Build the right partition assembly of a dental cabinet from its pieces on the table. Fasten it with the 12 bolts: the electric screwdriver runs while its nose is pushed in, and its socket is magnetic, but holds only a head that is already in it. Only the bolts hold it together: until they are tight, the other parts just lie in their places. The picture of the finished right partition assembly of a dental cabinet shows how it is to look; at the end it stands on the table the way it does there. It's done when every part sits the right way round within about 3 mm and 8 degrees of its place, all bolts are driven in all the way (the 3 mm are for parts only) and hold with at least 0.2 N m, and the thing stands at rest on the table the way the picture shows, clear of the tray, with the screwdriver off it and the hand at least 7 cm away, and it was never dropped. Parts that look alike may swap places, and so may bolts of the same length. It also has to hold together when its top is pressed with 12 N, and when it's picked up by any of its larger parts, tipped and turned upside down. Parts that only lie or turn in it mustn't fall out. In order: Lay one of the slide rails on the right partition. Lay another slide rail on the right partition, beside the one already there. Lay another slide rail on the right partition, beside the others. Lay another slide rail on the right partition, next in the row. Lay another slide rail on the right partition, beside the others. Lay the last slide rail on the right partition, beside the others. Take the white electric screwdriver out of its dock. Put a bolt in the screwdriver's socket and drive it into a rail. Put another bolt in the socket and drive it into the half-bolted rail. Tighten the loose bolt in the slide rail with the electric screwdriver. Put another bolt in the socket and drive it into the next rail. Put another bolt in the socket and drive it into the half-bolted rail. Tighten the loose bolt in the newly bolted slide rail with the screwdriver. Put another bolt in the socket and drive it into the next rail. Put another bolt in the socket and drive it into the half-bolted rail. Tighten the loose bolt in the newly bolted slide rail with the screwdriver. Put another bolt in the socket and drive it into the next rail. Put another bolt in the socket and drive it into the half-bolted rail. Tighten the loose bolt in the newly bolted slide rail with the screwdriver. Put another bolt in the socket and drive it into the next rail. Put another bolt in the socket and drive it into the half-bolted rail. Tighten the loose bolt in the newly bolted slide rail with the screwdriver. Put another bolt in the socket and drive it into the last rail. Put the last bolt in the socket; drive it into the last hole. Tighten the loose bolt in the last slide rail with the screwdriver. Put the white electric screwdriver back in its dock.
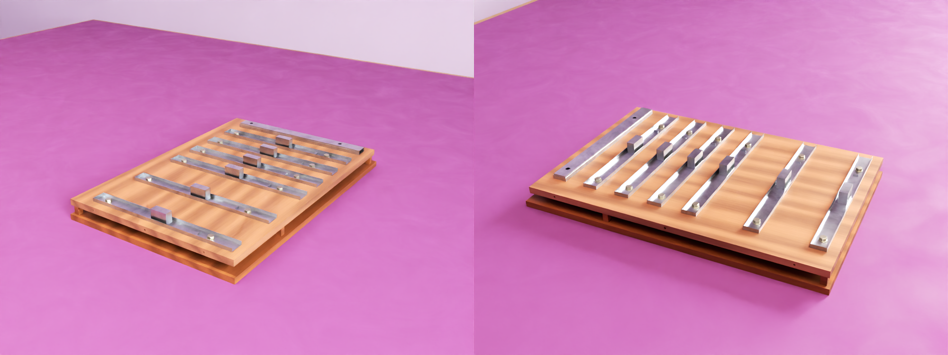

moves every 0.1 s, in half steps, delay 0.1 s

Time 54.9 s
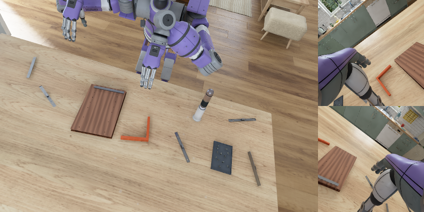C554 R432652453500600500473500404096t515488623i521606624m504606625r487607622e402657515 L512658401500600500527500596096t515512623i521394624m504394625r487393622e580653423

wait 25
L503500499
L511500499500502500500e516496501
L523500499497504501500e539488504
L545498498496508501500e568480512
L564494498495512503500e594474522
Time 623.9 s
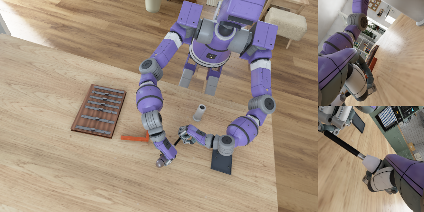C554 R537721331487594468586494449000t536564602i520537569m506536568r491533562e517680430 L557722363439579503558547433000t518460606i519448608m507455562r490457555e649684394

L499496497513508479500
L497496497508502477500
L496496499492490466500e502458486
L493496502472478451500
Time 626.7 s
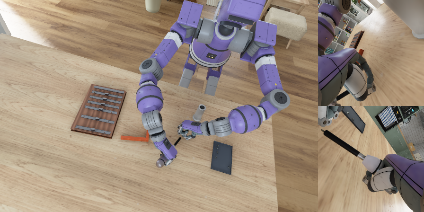C554 R537721331487594467586494449000t536564602i520537569m505536568r491533563e518679430 L561725367467592478577513438000t518459606i520450607m507456565r490458558e659672390

hold
L500500500
Rm500507491
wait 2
Rr499509492
hold
Rm501507491
hold
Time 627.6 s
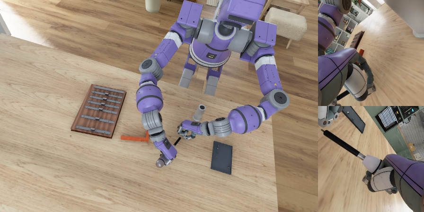C554 R537721331487594467586494449000t536564602i520537569m506536568r491533563e518679430 L560725367468592479577513438000t518459606i520450607m507456566r490458558e659672390

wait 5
Rm500507491
hold
hold
hold
hold
Rm499507491
hold
hold
hold
hold
Ri501508487
hold
Rr500509492
Rm500507491
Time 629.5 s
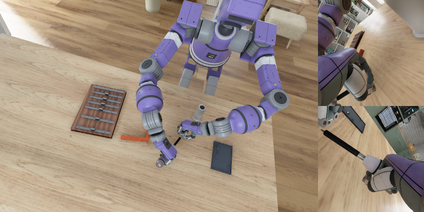C554 R537721331487594467586494449000t536564602i520537569m505536568r491533563e518679430 L560725367468592479577513438000t518459606i520450607m507456566r490458558e659672390

hold
hold
hold
Rm501507491r499509492
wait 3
Ri501509488
hold
hold
Rm500507491
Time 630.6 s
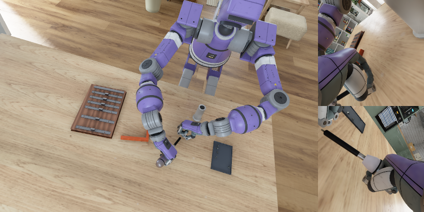C554 R537721331487594467586494449000t535564602i520537569m506536568r491533562e518679430 L560725367468592479577513438000t518459606i520450607m507456566r490458558e659672390

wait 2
Rm499507491
hold
L500498500501498498500
R497496497 L501496496503496492500e492482493
R491490497499502502500 L503490491504488487500t500497499i500502499m500500501r500500501
R484484497497502501500 L506484483504476487500t500500499i499498499m500501504r500501503
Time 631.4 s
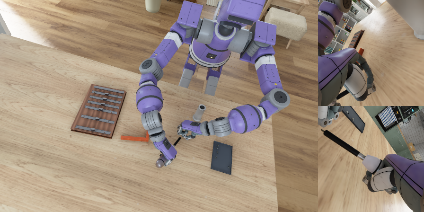C554 R536720331486593467586495449000t535564602i520537569m505536568r491533562e517679429 L561723365475594479582509444000t518459606i520450608m507456566r490458559e657669389

R472472503494506504500 L509476478502464486500t500504500i499494500m500501507r500501505
R456462513491510508500 L516472471501452484500t500506500i499492500m500501507r500501506
R441454525488514511500e441490546 L516468470501446484500i499494501m500500502r500501505e499424496
R434448535485518514500m500507491 L516470470499444483500m500500502
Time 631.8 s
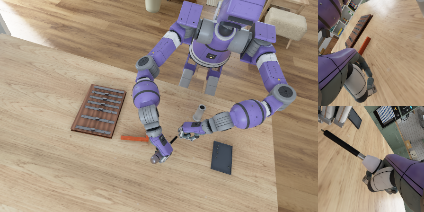C554 R525711334477589461581496442000t535564602i520537569m505536568r491533562e509678435 L565718359495597474597499476000t518464606i519442608m507457572r490460565e658657388

R431448543482520515500 L516476470497444489500t500501500
R428452546482520517500 L518482470496444494500
R423456548483522520500 L518486470494444500500
R421462554483524520500m501507491r499509493 L520492473494444506500
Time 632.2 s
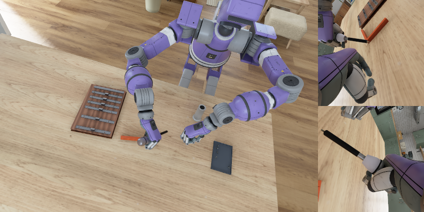C554 R511702342461581455573497432000t535564602i520537569m505536568r491533562e496676450 L569714353509596472599495512001t517465606i518442608m507457574r490460566e657645389

R424464557482524522500 L521498473496446511500
R431466555484522524500 L521500473498448514500e510500501
R431470557486524525500 L523500474498446514500
R429470563485526527500 L522502478499446515500
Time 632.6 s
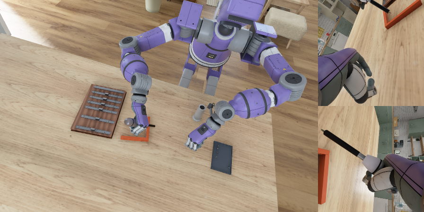C554 R494694354440566454560499420000t535564602i520537569m506536568r491533563e488674465 L574714347511596474587504550001t517465606i518442608m507457574r490460566e659644389

R430474565487526527500 L521504482500446513500
R433470564488528530500 L521500482501446509500e492510497
R434472565489530532500i502509488m500507491e483490551 L522500484502446507500
R439472564489530534500 L521498486502446507500
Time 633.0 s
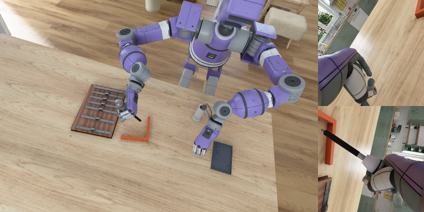C554 R479688369419546463543502410000t535564602i520537568m506536568r491533563e484673478 L579715343513597480560509580001t517465606i518442608m507457574r490460566e658647388

R439476564491530535500 L521496488502446507500
R441488565494532536500m499507491 L523500493503446505500e475502498
R444494562494532536500r499509492 L523502495503446503500
R450502555496530532500 L525500495503446503500
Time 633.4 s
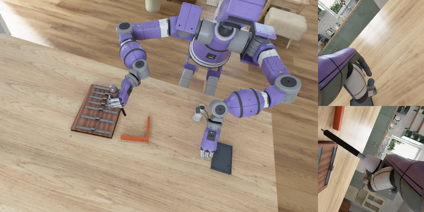C554 R464684385403517482518504402000t536564602i520537568m505536568r491533562e482671487 L584714342516598488518509598001t517465606i518442608m507457574r490460566e654648388

R463508541498522525500 L523500499503446505500
R479506525501514517500i501509488 L525500502501446504500e475504500
R490502511501508509500 L524500504501446504500
L525498506501446504500
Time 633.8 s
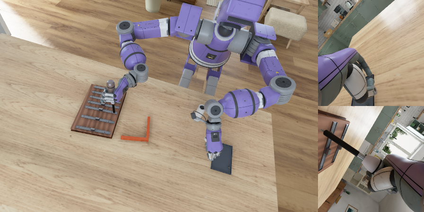C554 R460684390401506491509505401000t536564602i520537568m505536568r491533562e482672488 L589714342515599495482508598001t517465606i518442608m507457574r490460566e649650388

L525500508499446504500
R500500500501502498500 L526500511499446504500e479506501
L525500514499446504500
L524500516498448506500
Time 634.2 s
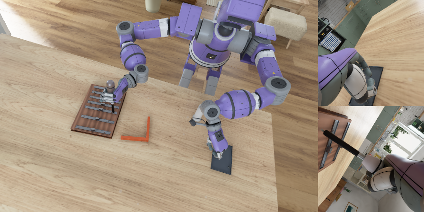C554 R460684390400506492508505400000t536564602i520537568m505536568r491533562e483672488 L594714345512599499445507583001t517465606i518442608m507457574r490460566e645651388

Rm500507491 L524504516496446505500e485506501
L525506519497446503500e482490503
L527508521497446503500e482484503
L527514521497446503500
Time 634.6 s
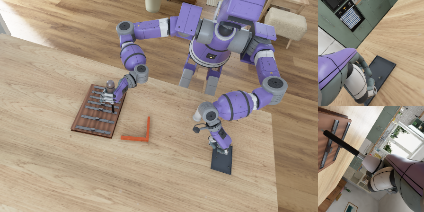C554 R460684390400506492508505400000t536564602i520537568m505536568r491533562e483672488 L600716349509600501417507555001t517465606i518442608m507457574r490460566e642651389

L526518523497446503500e494512500
L525524527497446503500
L523522525496450501500e497508501
L521518520497458501500e493496502
